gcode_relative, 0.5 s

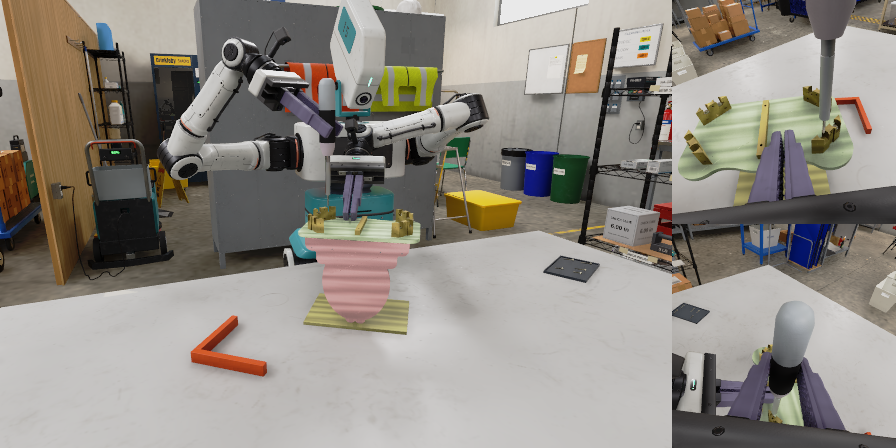R 512 -196 364, 58 59 -56, 71 -71 -1, 32. L 528 -159 195, 78 -36 -50, -42 -91 0, 4. Base. Camera 1328 -427 409, -92 27 -27, 29 96 0

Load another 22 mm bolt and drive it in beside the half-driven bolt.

T1 G91 G1 X0.0 Y0.0 Z0.0 A0.0 B0.0 C0.0 S0.0
T2 G91 G1 X-0.2 Y-0.4 Z-4.9 A0.0 B0.0 C0.0 S6.8
